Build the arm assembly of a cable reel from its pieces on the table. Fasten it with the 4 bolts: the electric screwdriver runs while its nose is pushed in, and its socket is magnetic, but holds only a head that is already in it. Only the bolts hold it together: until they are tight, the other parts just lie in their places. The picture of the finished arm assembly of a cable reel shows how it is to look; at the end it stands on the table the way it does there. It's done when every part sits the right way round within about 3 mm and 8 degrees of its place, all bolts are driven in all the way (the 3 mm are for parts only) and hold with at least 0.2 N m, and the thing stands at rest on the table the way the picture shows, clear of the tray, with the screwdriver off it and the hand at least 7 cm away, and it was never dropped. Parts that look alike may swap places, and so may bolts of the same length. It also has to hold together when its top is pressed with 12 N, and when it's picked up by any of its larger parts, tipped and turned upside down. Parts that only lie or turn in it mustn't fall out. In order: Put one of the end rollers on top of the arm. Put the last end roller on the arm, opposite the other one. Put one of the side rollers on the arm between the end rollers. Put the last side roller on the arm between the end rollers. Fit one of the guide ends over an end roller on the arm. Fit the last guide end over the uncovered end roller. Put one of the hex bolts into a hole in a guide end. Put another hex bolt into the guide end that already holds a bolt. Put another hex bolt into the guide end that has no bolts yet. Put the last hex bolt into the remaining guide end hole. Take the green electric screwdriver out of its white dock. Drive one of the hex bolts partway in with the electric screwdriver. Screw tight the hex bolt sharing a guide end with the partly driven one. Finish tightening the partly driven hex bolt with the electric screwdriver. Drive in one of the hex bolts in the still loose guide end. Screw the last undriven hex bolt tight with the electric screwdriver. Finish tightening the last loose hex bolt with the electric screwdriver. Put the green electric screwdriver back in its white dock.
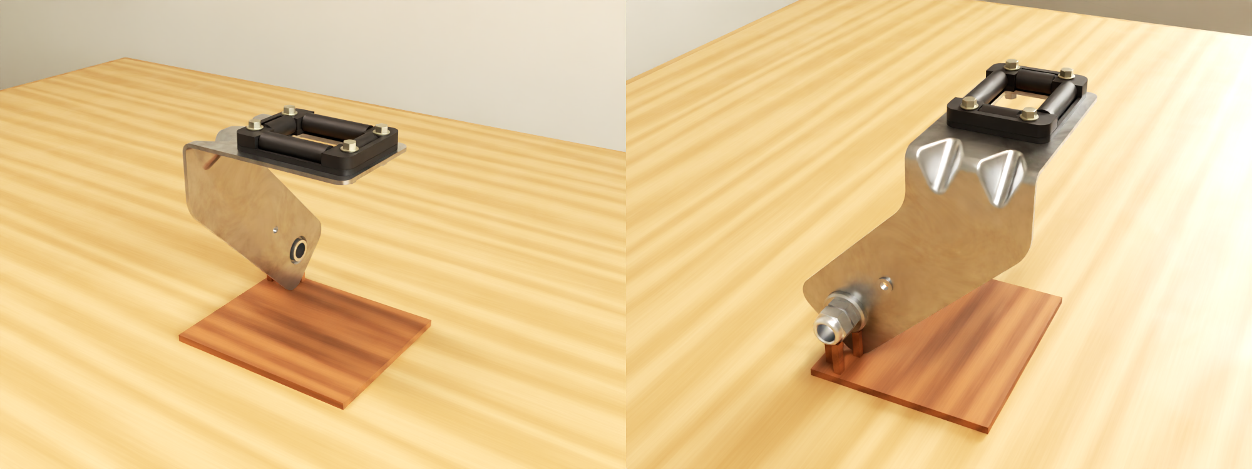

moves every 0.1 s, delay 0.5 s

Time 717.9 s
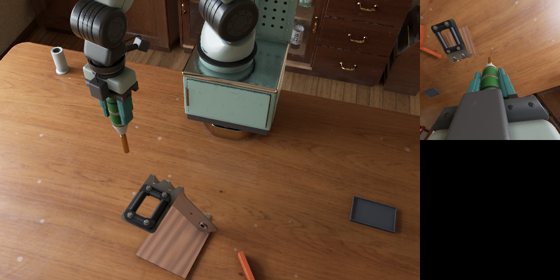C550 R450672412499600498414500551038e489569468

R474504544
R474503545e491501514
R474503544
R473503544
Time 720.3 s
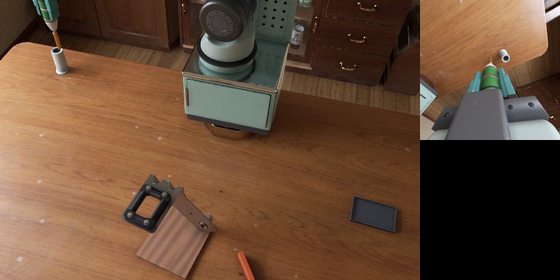C550 R382685524500600498414500551038e455588508

R498505502
hold
hold
hold
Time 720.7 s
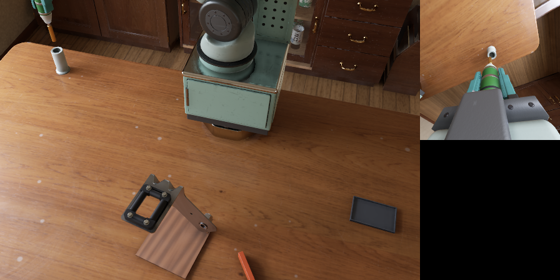C550 R374690537500600499414500551038e446600516

hold
hold
R501503500
R501509500
R500512500
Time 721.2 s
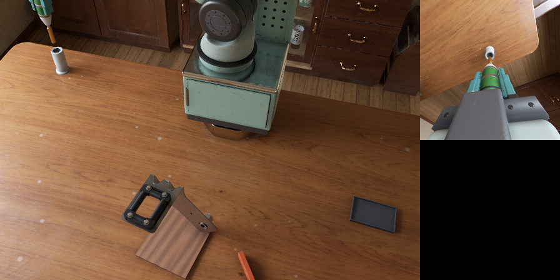C550 R373692538499600499414500551038e445601517

R500512500
R500514500
R500518500
R501523500
R500526500
R500527500
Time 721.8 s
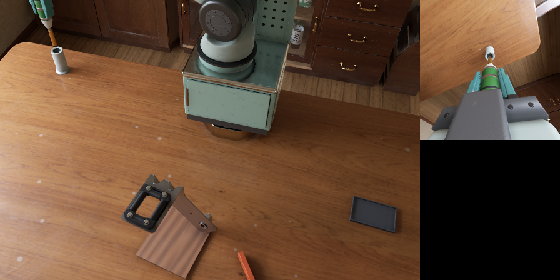C550 R373695538499600499414500551038e445602517

R500526500
R500521500
R500515501
R500507501
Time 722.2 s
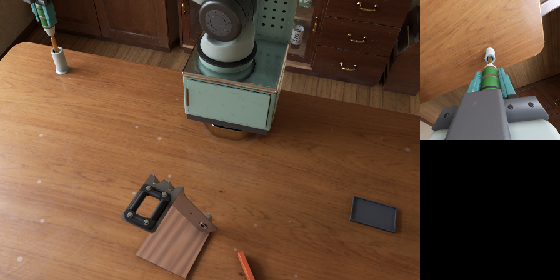C550 R374704538499600499414500551038e443606518

hold
hold
hold
hold
